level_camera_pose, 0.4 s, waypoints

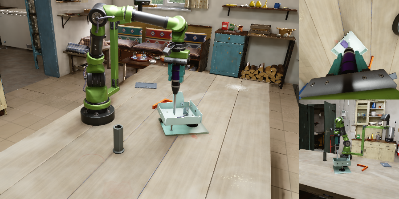R 125 335 978, 3 100 0, -92 3 38, 37. Camera 1361, 2 41 91, 100 -4 0
R531584495503600500408503538037

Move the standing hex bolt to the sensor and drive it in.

R532583497507600501439504579027
